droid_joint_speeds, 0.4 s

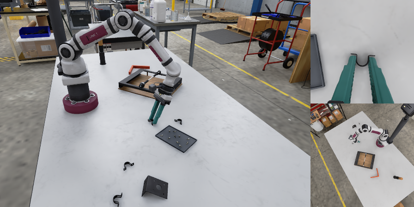R joints 30 56 84 -38 70 -50, 307 -259 15, -40 -9 -91, -23 97 0, 22. Camera 53 -998 575, 29 81 -52, 94 -33 1

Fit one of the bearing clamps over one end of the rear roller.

[-0.03, -0.19, 0.04, 0.22, 0.11, -0.34, 0.76]
